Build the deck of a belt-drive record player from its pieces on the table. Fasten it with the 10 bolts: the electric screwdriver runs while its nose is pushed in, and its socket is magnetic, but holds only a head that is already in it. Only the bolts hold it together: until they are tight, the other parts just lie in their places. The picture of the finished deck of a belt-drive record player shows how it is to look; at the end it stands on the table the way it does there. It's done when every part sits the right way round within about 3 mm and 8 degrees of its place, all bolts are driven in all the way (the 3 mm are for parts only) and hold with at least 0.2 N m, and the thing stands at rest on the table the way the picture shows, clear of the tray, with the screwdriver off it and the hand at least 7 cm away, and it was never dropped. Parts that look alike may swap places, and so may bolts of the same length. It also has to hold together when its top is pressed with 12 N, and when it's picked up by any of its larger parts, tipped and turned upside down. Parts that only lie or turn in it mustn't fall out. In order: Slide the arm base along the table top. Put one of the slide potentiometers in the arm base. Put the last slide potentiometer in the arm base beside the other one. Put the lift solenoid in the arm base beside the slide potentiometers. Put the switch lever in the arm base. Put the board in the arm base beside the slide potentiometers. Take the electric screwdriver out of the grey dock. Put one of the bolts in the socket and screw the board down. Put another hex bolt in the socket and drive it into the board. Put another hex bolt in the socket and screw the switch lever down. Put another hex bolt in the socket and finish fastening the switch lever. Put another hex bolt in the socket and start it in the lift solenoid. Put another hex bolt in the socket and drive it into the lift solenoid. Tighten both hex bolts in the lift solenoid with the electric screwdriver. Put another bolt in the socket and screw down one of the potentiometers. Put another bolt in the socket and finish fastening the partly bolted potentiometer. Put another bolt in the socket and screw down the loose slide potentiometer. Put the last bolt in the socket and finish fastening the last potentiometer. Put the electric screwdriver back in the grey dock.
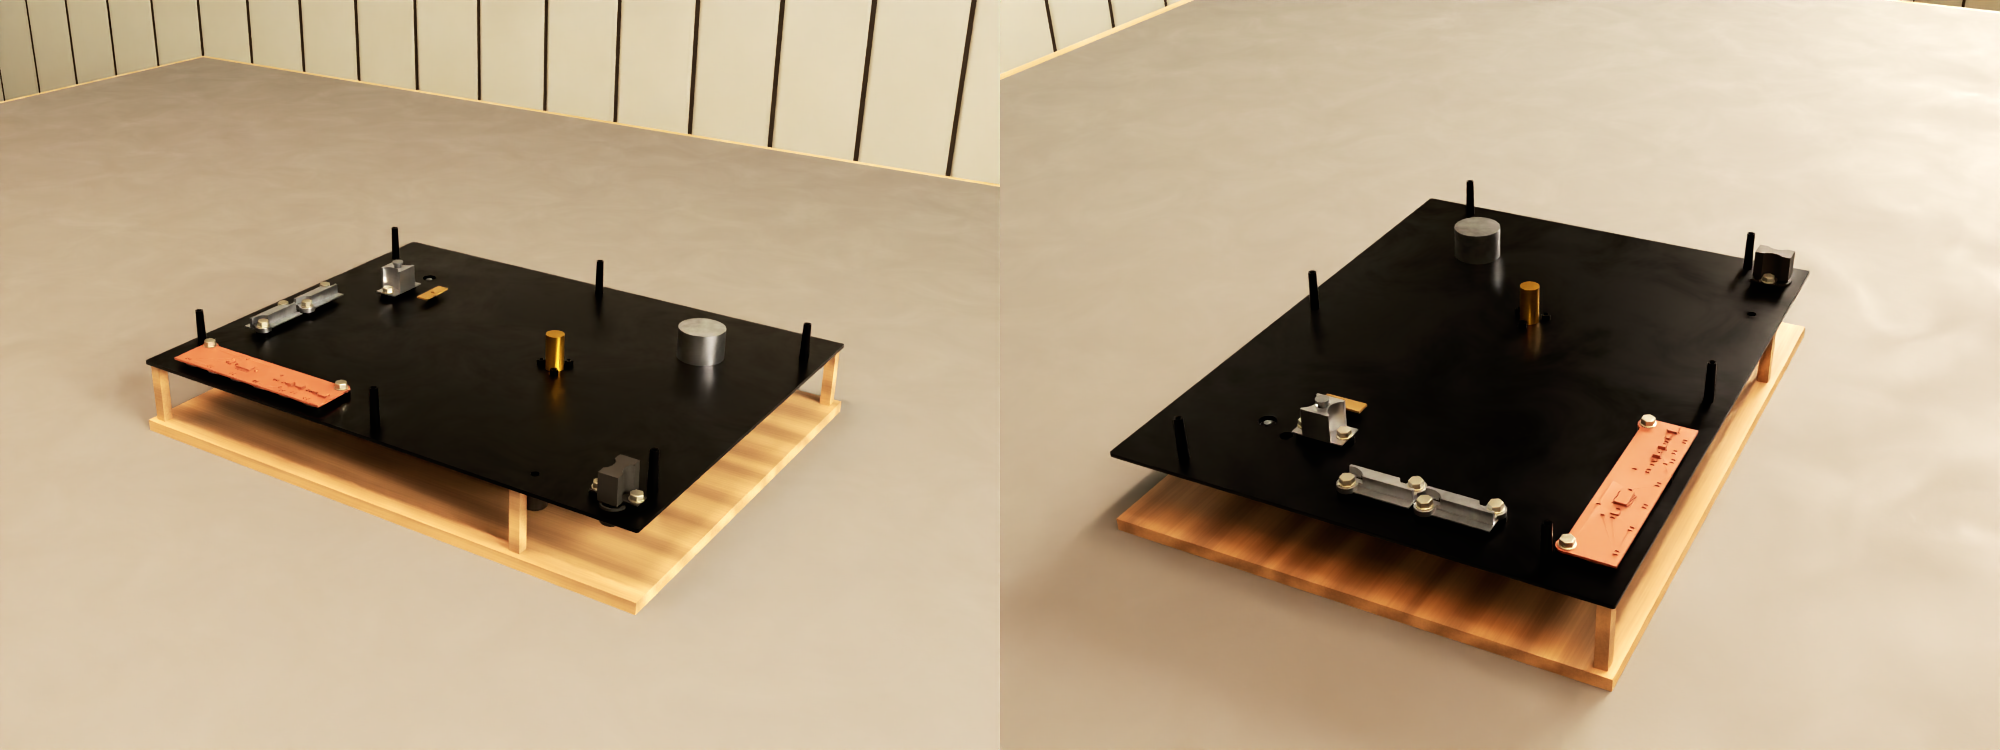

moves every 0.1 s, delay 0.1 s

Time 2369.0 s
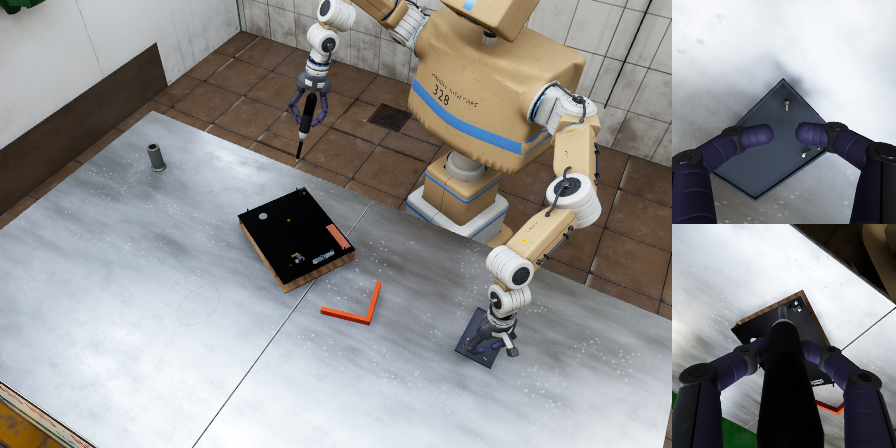C548 R481750572480596482598520498022t500481645i500520646e499668637 L591806422500600500404500473016t500517630i500484631e627714459

hold
hold
hold
hold
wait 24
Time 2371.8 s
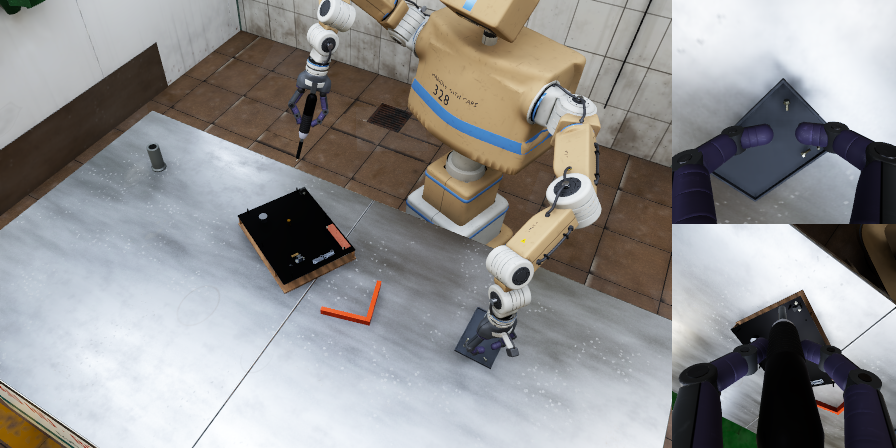C548 R481750572480596482598520498022t500481645i500520646e499668637 L591806422500600500404500473016t500517630i500484631e627714459

hold
hold
hold
hold
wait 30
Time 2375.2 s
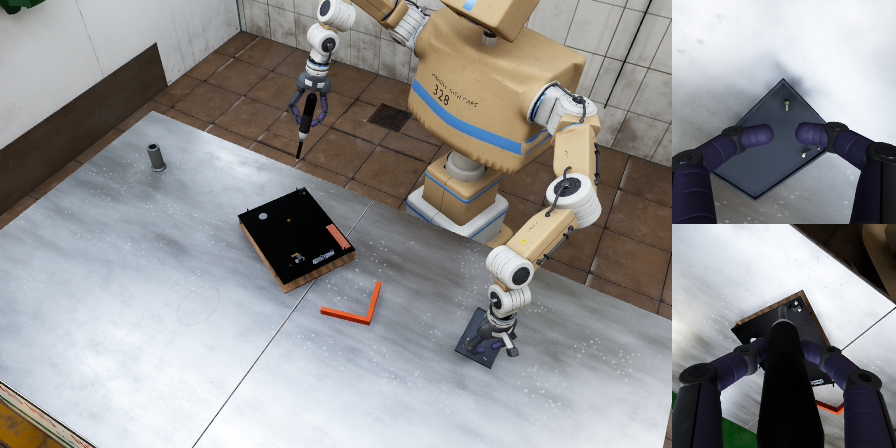C548 R481750572480596482598520498022t500481645i500520646e499668637 L591806422500600500404500473016t500517630i500484631e627714459

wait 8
L500498501500502500500t500499500i500501500
L500499499500508500500
L500499498499513500500i500502499
L501499499500513500500t500497499i500504498e493506502
L501498499500510500500t500495498i500507497
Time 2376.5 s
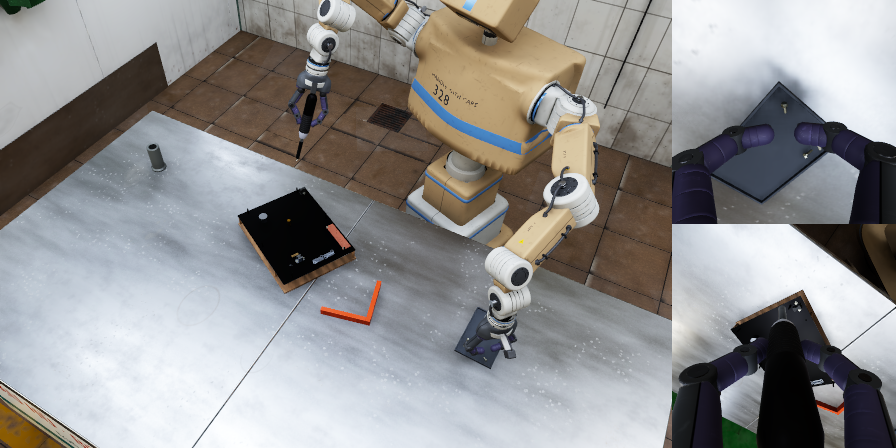C548 R481750572480596482598520498022t500481645i500520646e499668637 L591806421500600500401500486014t500516630i500485630e625714459

L501498500500505500500t500495498i500507497
Lt500501501i500498502
hold
hold
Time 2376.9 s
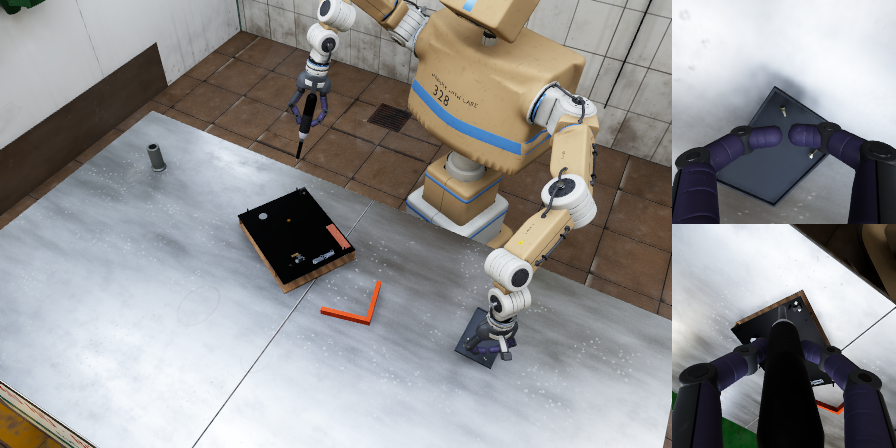C548 R481750572480596482598520498022t500481645i500520646e499668637 L591806421500600501400500492007t500513629i500489629e624715459

hold
hold
Li500499500
hold
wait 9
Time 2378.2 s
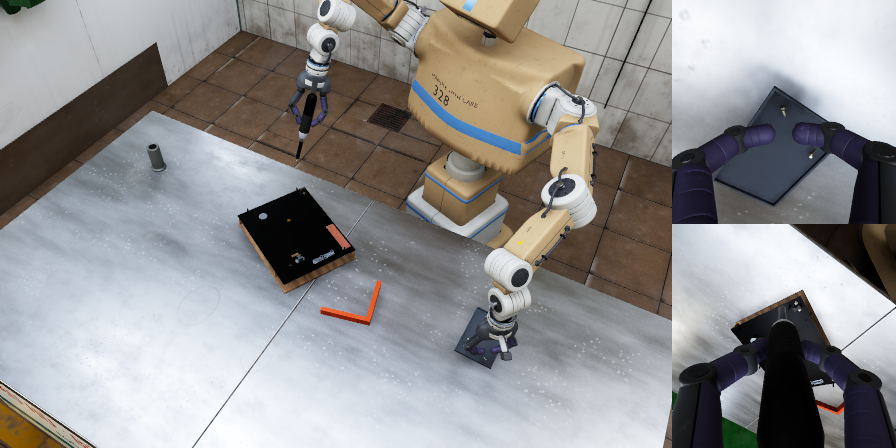C548 R481750572480596482598520498022t500481645i500520646e499668637 L591806421500600500400500492012t500515630i500486631e624715459

hold
hold
hold
hold
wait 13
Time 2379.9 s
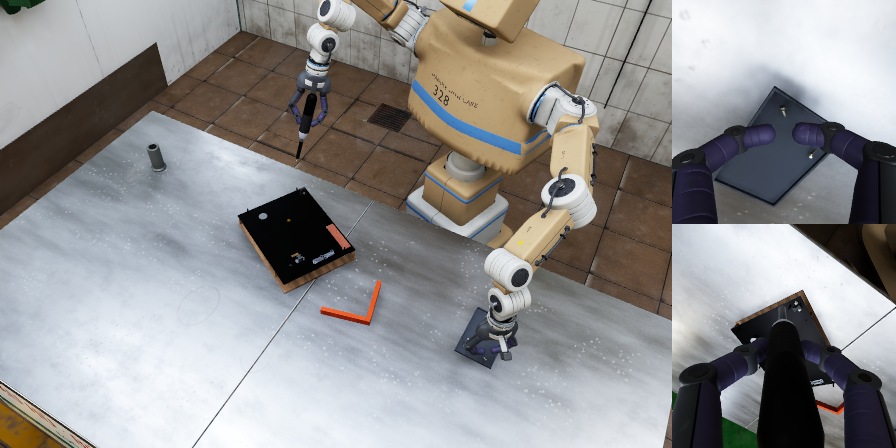C548 R481750572480596482598520498022t500481645i500520646e499668637 L591806421500600500400500492012t500515630i500486631e624715459

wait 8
L501499502i500501500
L501504502500501500500
L501509502
L501511502500502500500t500497499i500504498
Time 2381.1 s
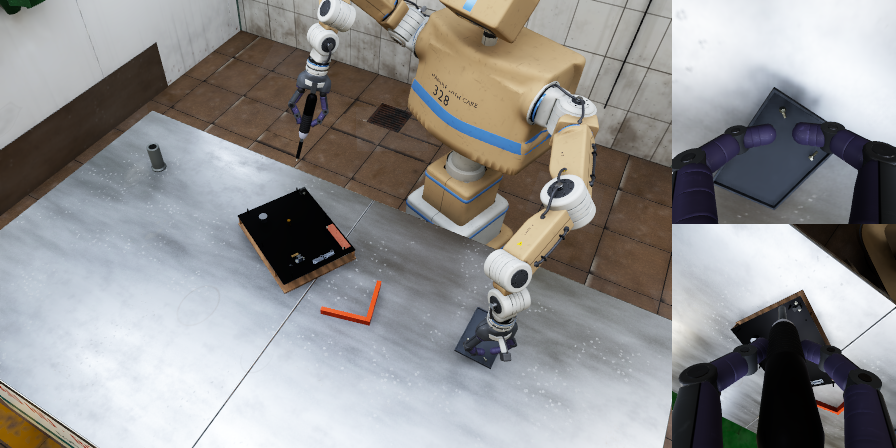C548 R481750572480596482598520498022t500481645i500520646e499668637 L591808421500600501400500493011t500515630i500486631e624716460

L501512503t500499500i500501500
L501510502499501500500
L501508502
hold
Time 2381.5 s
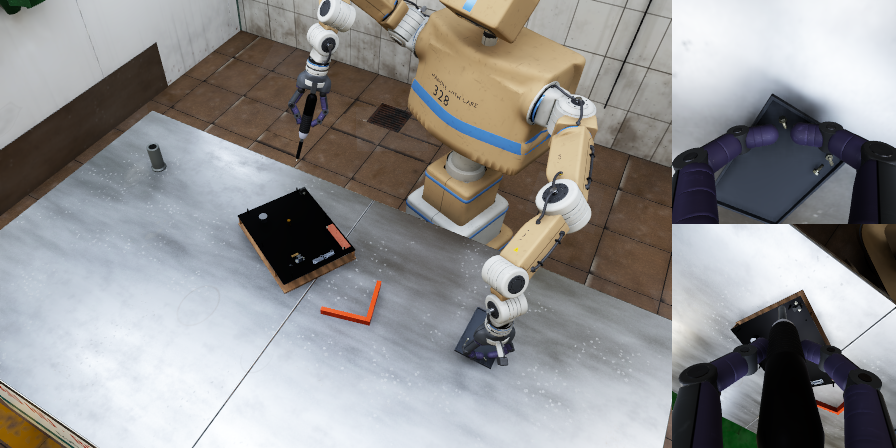C548 R481750572480596482598520498022t500481645i500520646e499668637 L591813421500600500400500495009t500514630i500488630e623719460

L501500502
hold
hold
hold
hold
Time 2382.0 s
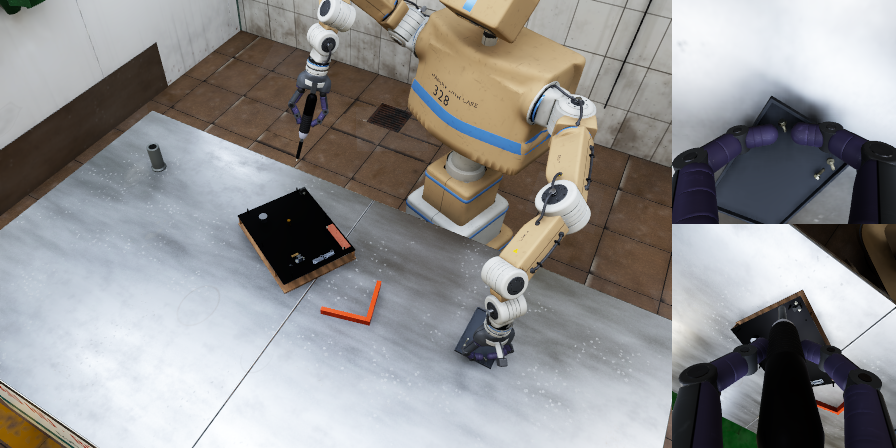C548 R481750572480596482598520498022t500481645i500520646e499668637 L591814421500600500400500495009t500514630i500488630e623720460

hold
hold
hold
Rt500528486
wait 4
L501499502
L501500502
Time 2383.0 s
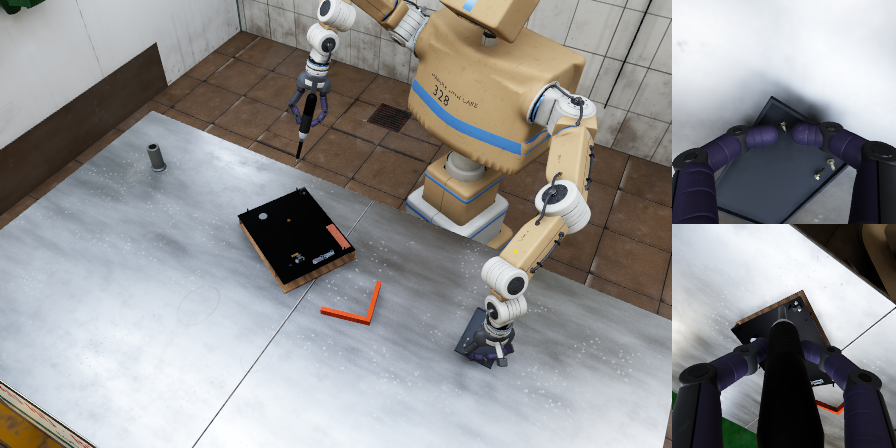C548 R481750572480596482598520498022t500481645i500520646e499668637 L591814421500600500400500495009t500514630i500488630e623720460

L501500501
L501498502
hold
hold
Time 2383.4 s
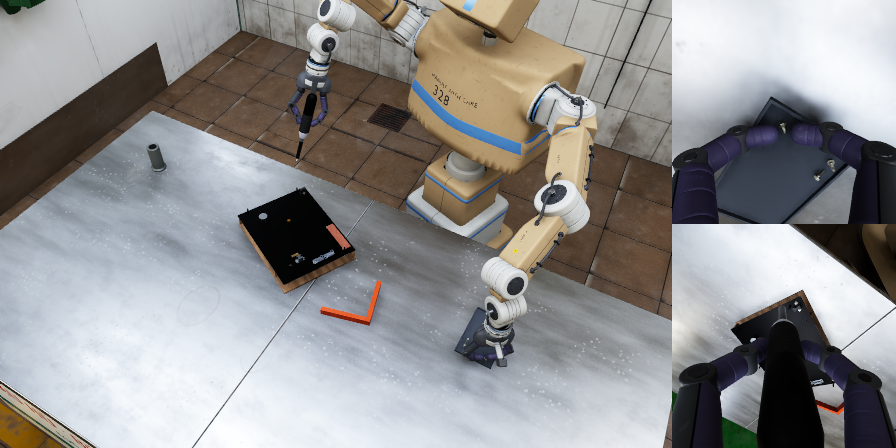C548 R481750572480596482598520498022t500481645i500520646e499668637 L591814421500600500400500495009t500514630i500488630e623720460

hold
hold
hold
hold
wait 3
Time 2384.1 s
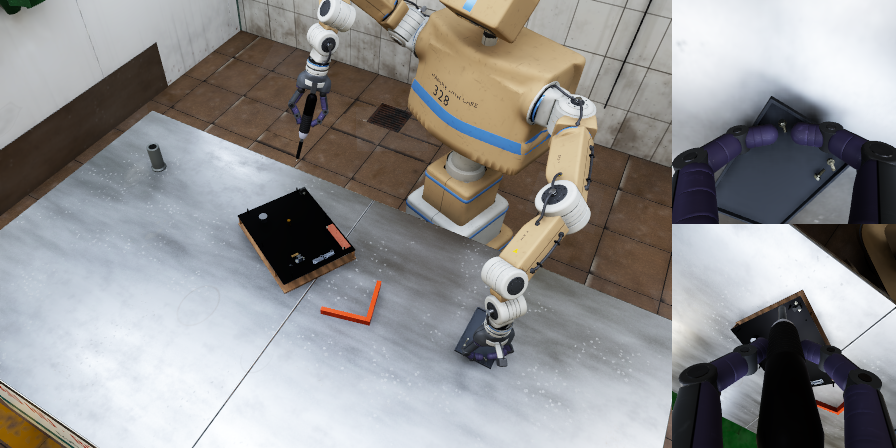C548 R481750572480596482598520498022t500481645i500520646e499668637 L591814421500600500400500495009t500514630i500488630e623720460

hold
Lt500498500i500502500
Lt500496500i500505500
Lt500496500
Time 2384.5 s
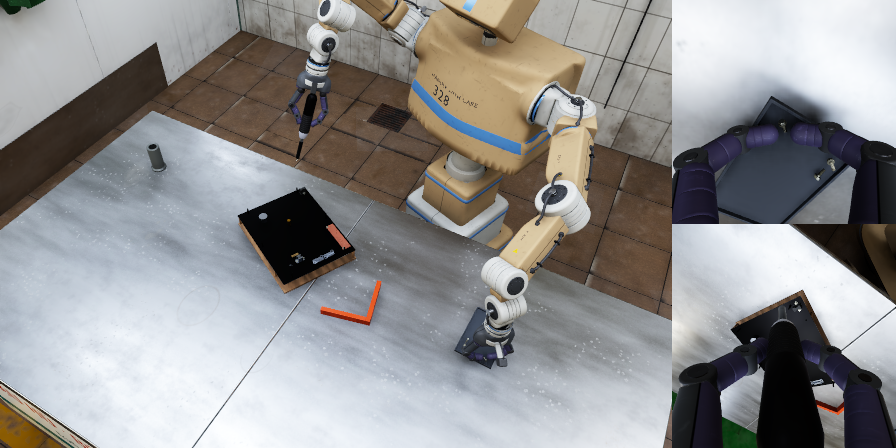C548 R481750572480596482598520498022t500481645i500520646e499668637 L591814421500600500400500495005t500512630i500489631e623720460

Lt500496500i500505500
Lt500496500i500505500
L501499501t500496500
Lt500501500i500501499
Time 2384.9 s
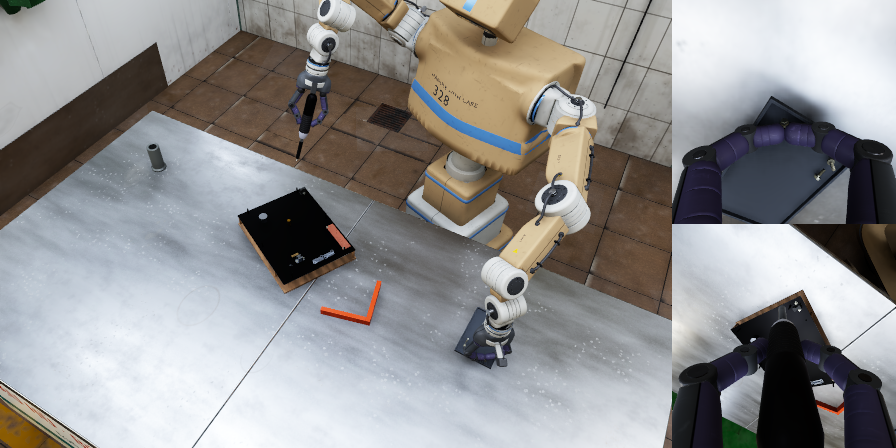C548 R481750572480596482598520498022t500481645i500520646e499668637 L591814421500600500400500495000t500508630i500494631e623720460

L502499502t500499498i500504497
hold
L501499502t500498499i500503499
hold
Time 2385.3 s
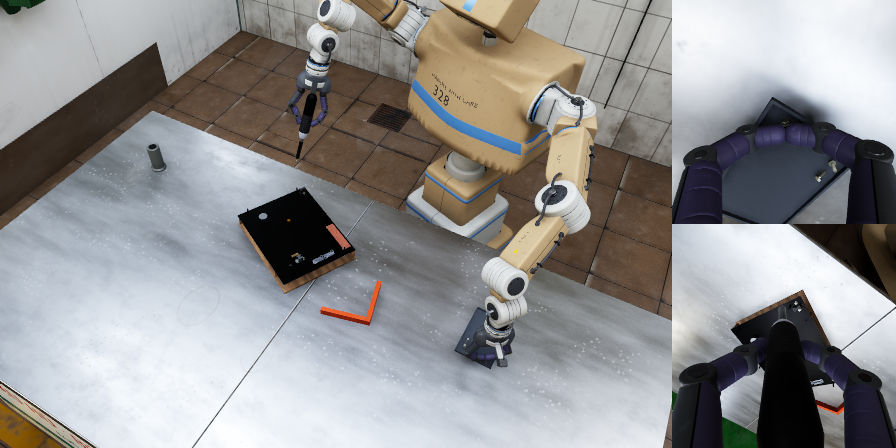C548 R481750572480596482598520498022t500481645i500520646e499668637 L591815421500600500400500495000t500508630i500494630e623720460

hold
hold
hold
hold
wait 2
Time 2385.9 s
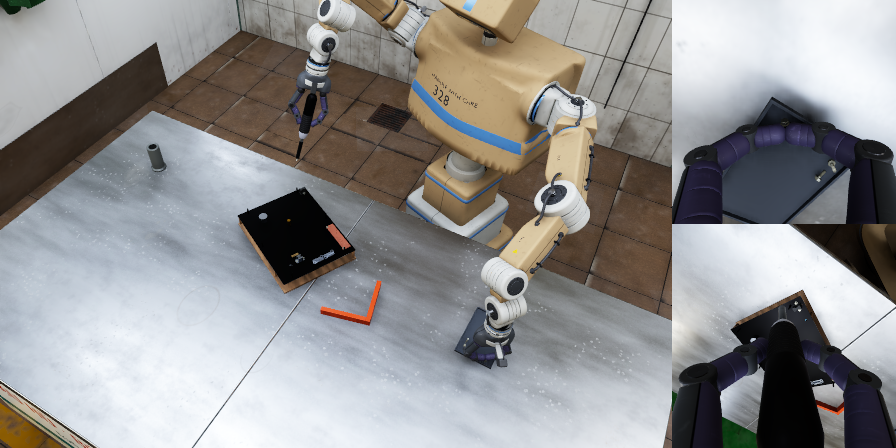C548 R481750572480596482598520498022t500481645i500520646e499668637 L591814421500600500400500495000t500508630i500494631e623720460

hold
hold
hold
hold
hold
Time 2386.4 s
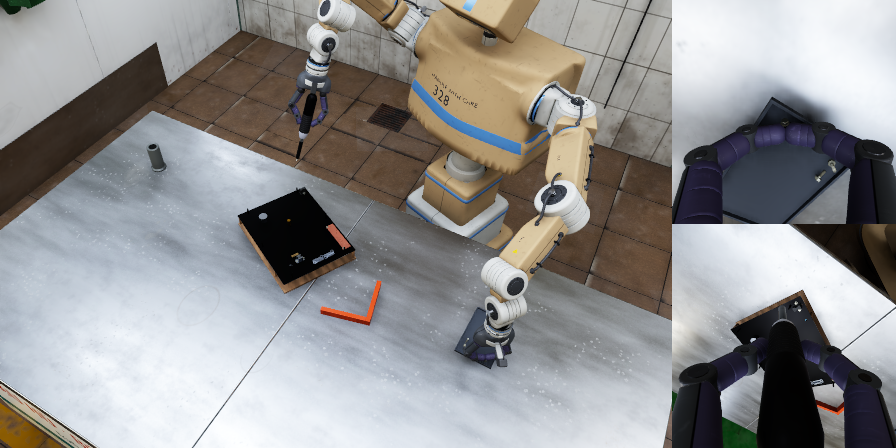C548 R481750572480596482598520498022t500481645i500520646e499668637 L591814421500600500400500495000t500508630i500494631e623720460

hold
Li500504498
L501492502t500496497i500507496
L501484502t500495497i500508495
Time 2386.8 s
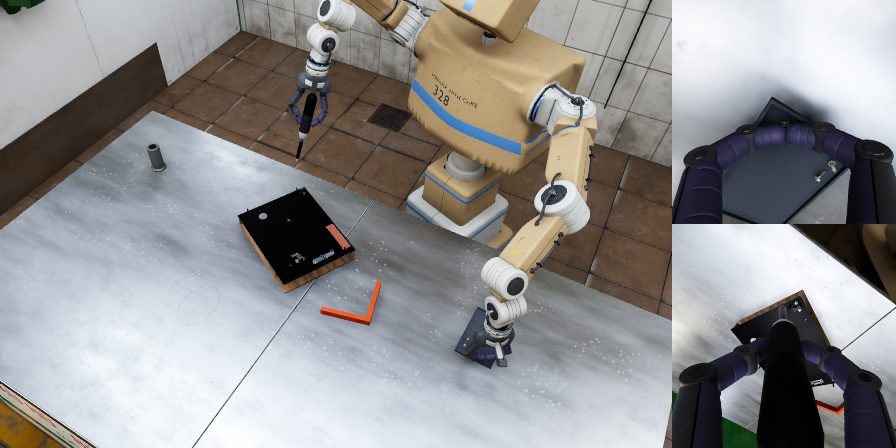C548 R481750572480596482598520498022t500481645i500520646e499668637 L591814421500600500400500495000t500508630i500494631e623719460

L501479501e501493499
L501479501
L501486502
L501493502
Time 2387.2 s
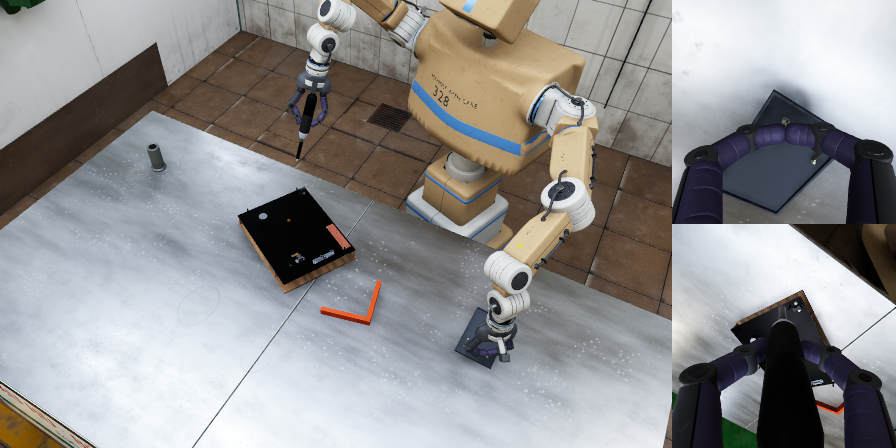C548 R481750572480596482598520498022t500481645i500520646e500669637 L591807421500600500400500495000t500508630i500495631e625716459

hold
hold
hold
hold
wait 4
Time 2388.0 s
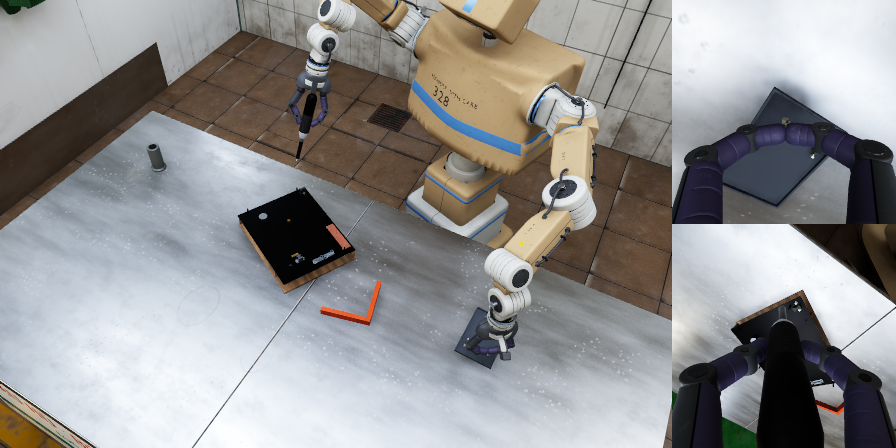C548 R481750572480596482598520498022t500481645i500520646e500669637 L591806421500600500400500495000t500508630i500495631e625716459

hold
hold
hold
hold
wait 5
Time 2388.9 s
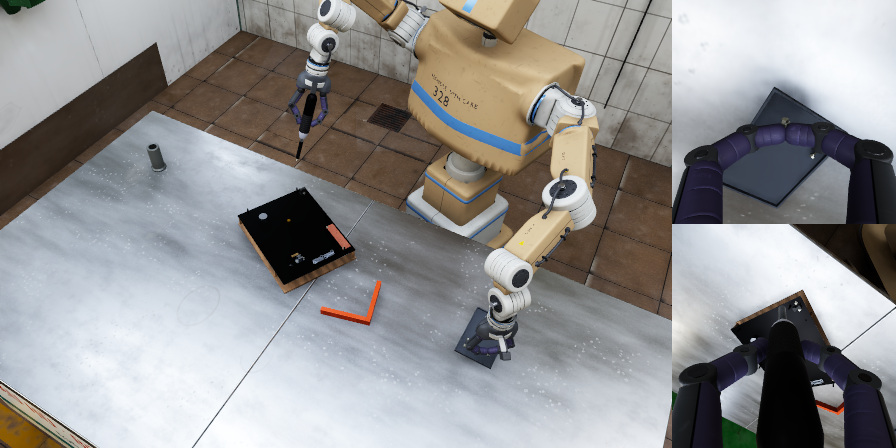C548 R481750572480596482598520498022t500481645i500520646e500669637 L591806421500600500400500495000t500508630i500495631e625716459

hold
hold
hold
hold
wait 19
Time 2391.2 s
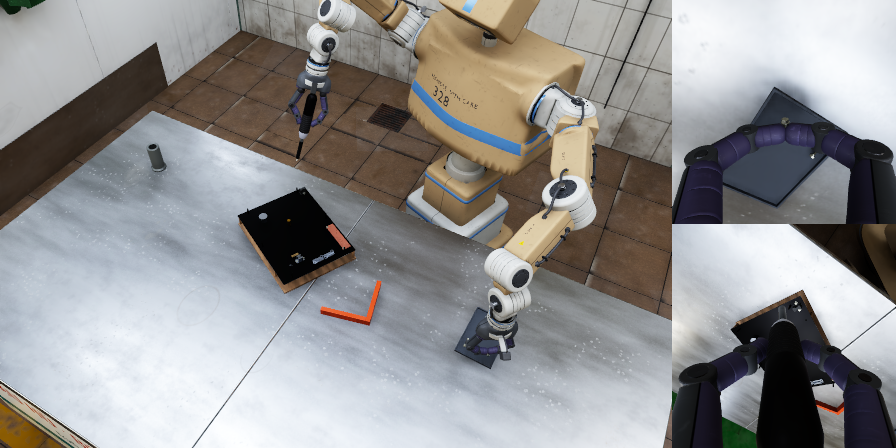C548 R481750572480596482598520498022t500481645i500520646e500669637 L591806421500600500400500495000t500508630i500495631e625716459

hold
hold
hold
hold
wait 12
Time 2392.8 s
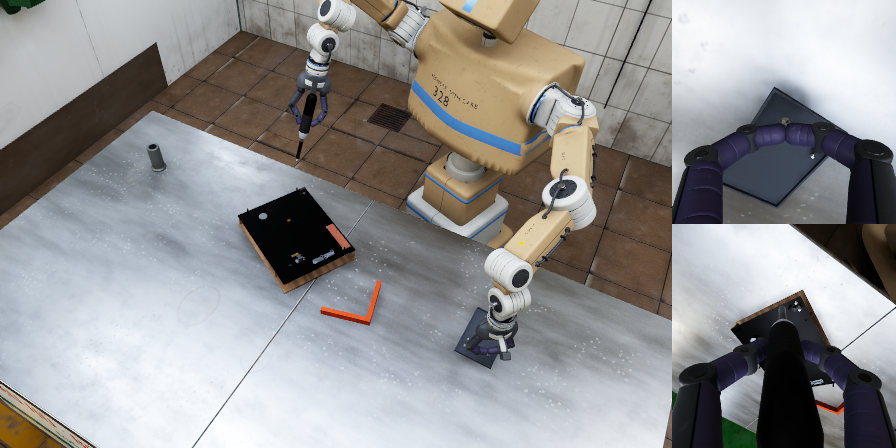C548 R481750572480596482598520498022t500481645i500520646e500669637 L591806421500600500400500495000t500508630i500495631e625716459

hold
hold
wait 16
L501497502t500495497
L501490502
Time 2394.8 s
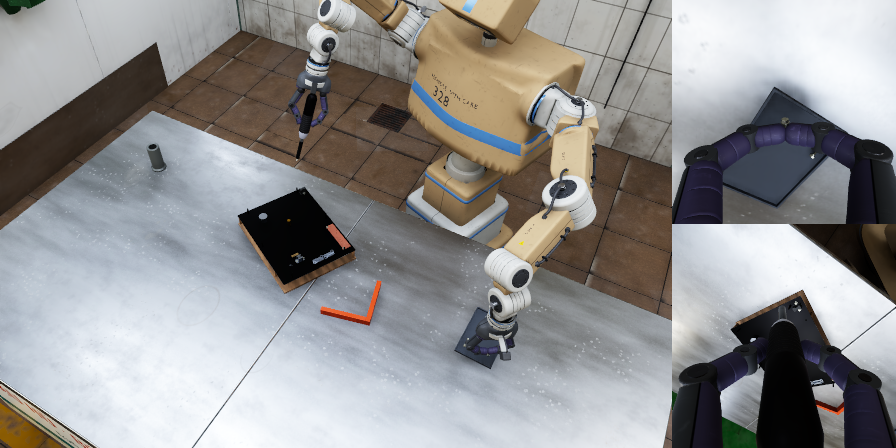C548 R481750572480596482598520498022t500481645i500520646e500669637 L591806421500600500400500495000t500508630i500495631e625715459

L501481501
L502472501
L502467502
L502471503
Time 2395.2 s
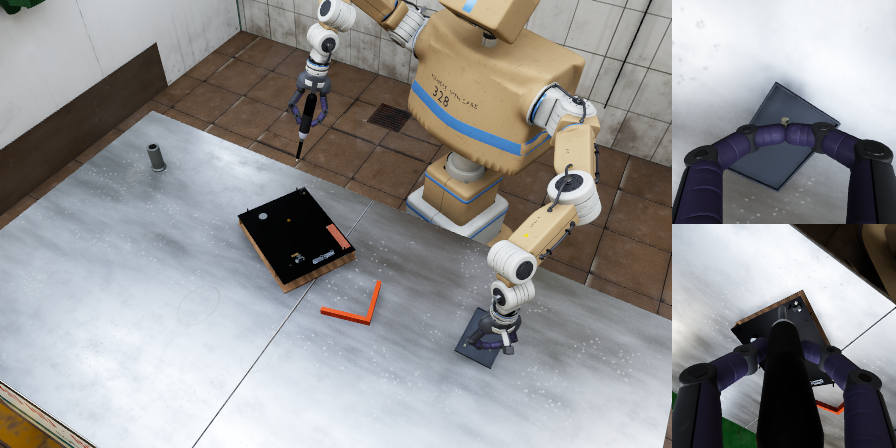C548 R481750572480596482598520498022t500481645i500520646e500669637 L591796420500600500400499495000t500508630i500495631e627709459

L501479503
L500488503
hold
L501498502
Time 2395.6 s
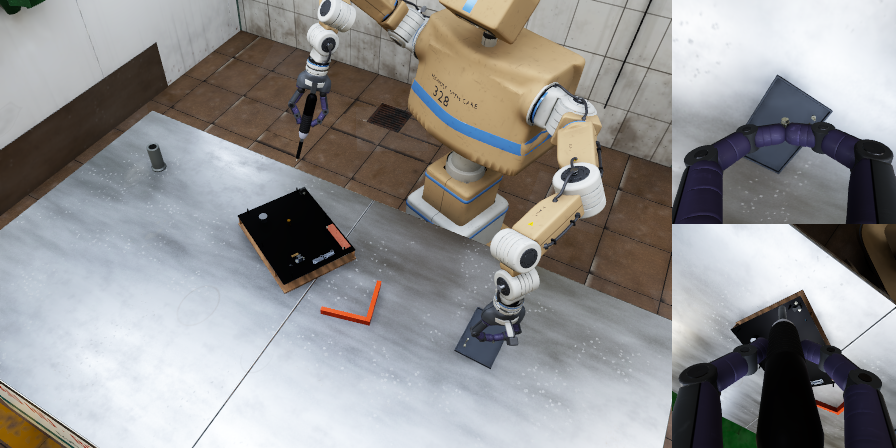C548 R481750572480596482598520498022t500481645i500520646e500669637 L591791421500600500400500495000t500508630i500495631e627706459

hold
hold
hold
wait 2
B500500502
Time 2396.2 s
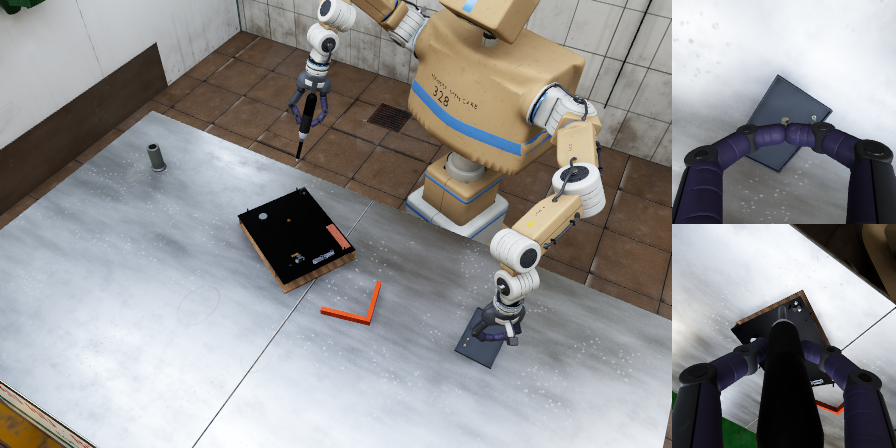C548 R481750572480596482598520498022t500481645i500520646e500669637 L591791421500600500400500495000t500508630i500495631e627706459

B500500509
B500500521
B500500534
B500500546
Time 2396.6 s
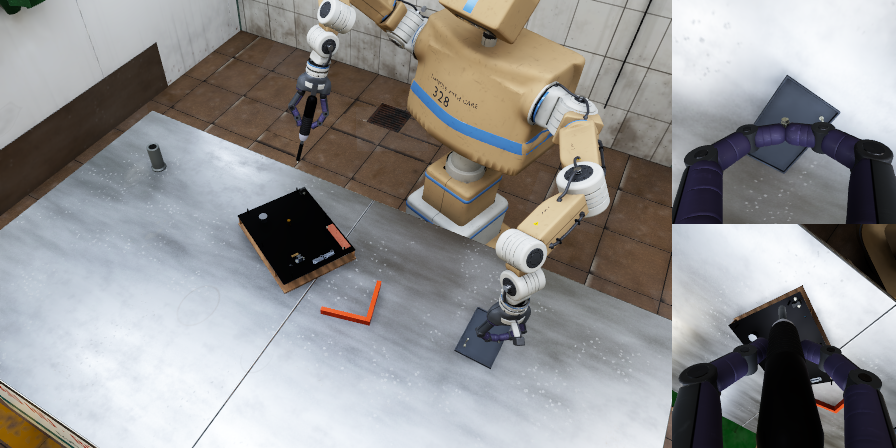C548 R481750566481596481598520502022t500481645i500520646e497669630 L599791420500600500400500490000t500508630i500495631e635706461

B500500557
B500500567
B500500572
B500500576
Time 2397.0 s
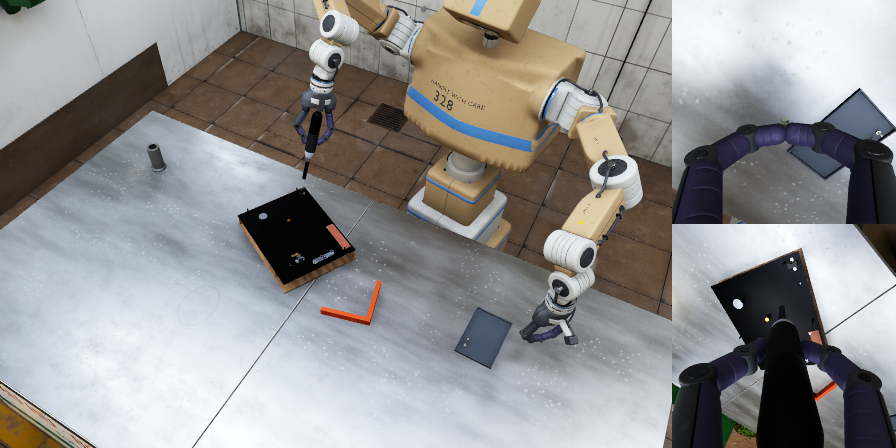C548 R487750545484596478596520519022t500481645i500520646e491669609 L628791421500600500404500473000t500508630i500495631e658706468

B500500578
B500500574
B499500571
B499500562
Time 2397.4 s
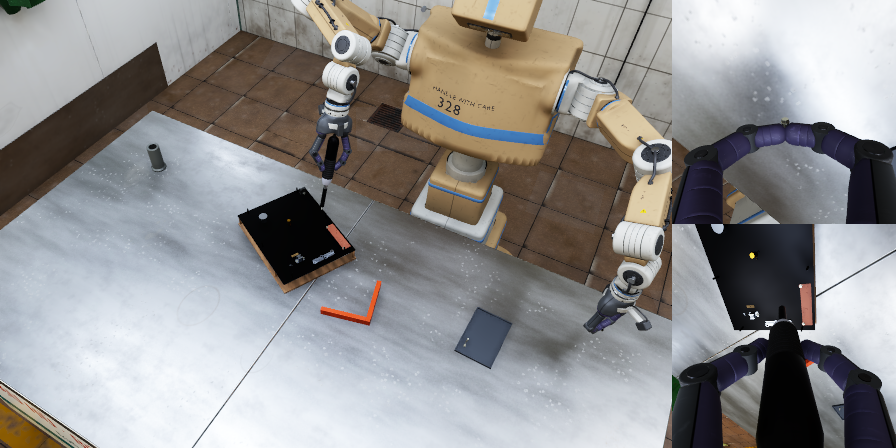C548 R500750520490596475589520540022t500481645i500520646e489669584 L664791430500600500412500452000t500508630i500495631e683706483

B500500555
B500500542
B500500529
B500500517
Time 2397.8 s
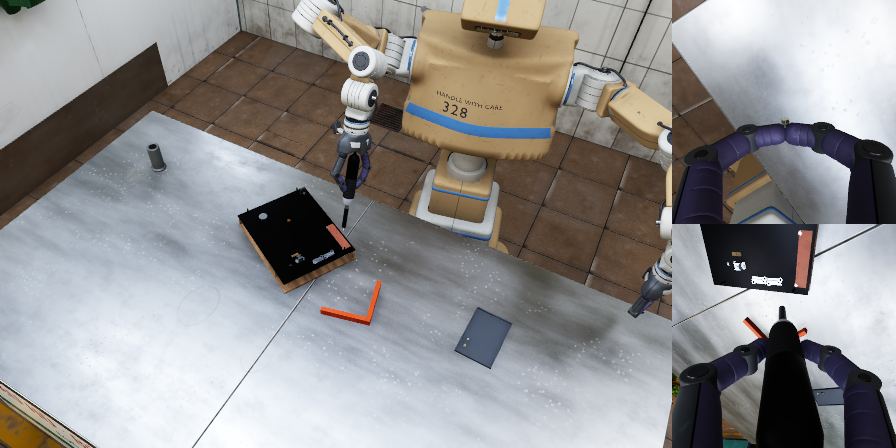C548 R511750505493596474582520553022t500481645i500520646e491669568 L687791441500600500420500440000t500508630i500495631e696706494

hold
hold
hold
hold
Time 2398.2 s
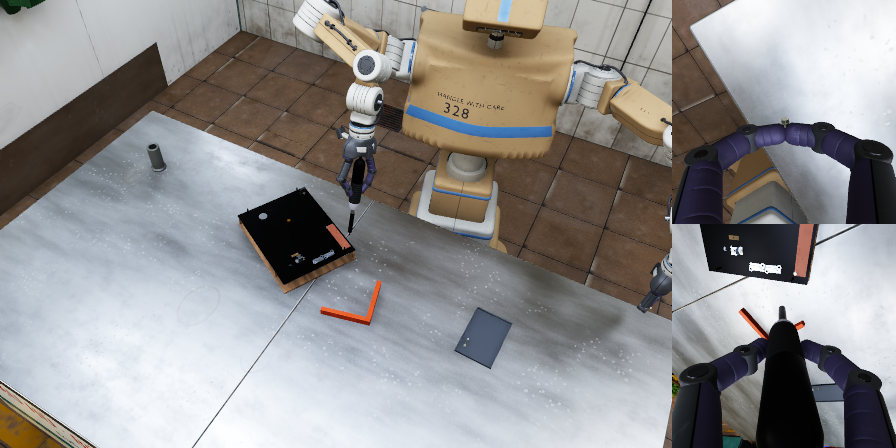C548 R513750503494596473581520555022t500481645i500520646e491669567 L690791443500600500421500438000t500508630i500495631e697706495

hold
hold
hold
hold
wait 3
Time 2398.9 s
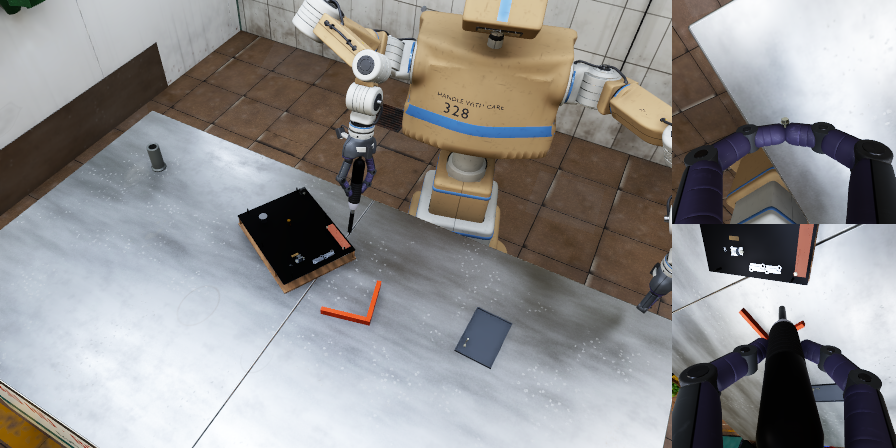C548 R512750503494596473581520554022t500481645i500520646e491669567 L690791443500600500421500439000t500508630i500495631e697706495

hold
hold
hold
hold
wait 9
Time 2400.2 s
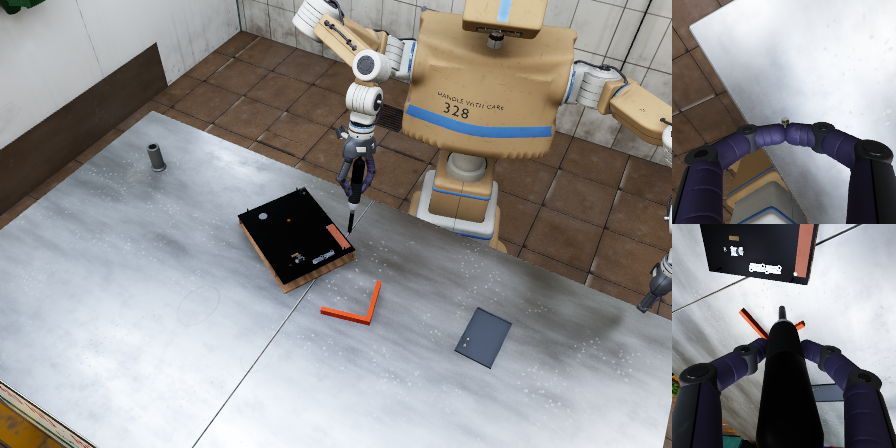C548 R512750503494596473581520554022t500481645i500520646e491669567 L690791443500600500421500439000t500508630i500495631e697706495

hold
hold
hold
hold
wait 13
